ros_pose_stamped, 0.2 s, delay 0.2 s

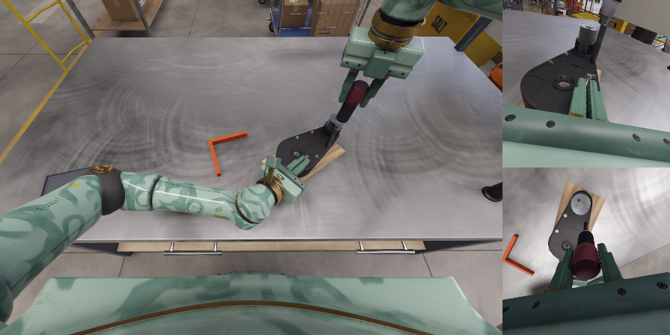R 501 -221 998, 0 0 -100, -34 -94 0, 34. L 441 -141 834, 69 -70 -19, -71 -70 1, 4. Base. Head 0 60. Camera 161 0 1287, 50 0 -87, 0 -100 0
right_pose: {position: {x: 0.5011, y: -0.2209, z: 0.9980}, orientation: {x: 0.985, y: -0.172, z: 0.002, w: 0.000}}
right_gripper: {position: 0.0344}
left_pose: {position: {x: 0.4407, y: -0.1407, z: 0.8345}, orientation: {x: 0.714, y: -0.296, z: 0.584, w: 0.249}}
left_gripper: {position: 0.0036}
base: {forward: 0.0000, left: 0.0000, turn_left: 0.000}
head: {pan: 0.000, tilt: 1.046}

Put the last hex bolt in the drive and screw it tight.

right_pose: {position: {x: 0.5029, y: -0.2166, z: 1.0342}, orientation: {x: 0.985, y: -0.172, z: 0.001, w: 0.002}}
right_gripper: {position: 0.0247}
left_pose: {position: {x: 0.4408, y: -0.1412, z: 0.8364}, orientation: {x: 0.716, y: -0.296, z: 0.582, w: 0.248}}
left_gripper: {position: 0.0059}
base: {forward: 0.0000, left: 0.0001, turn_left: 0.000}
head: {pan: -0.003, tilt: 1.044}
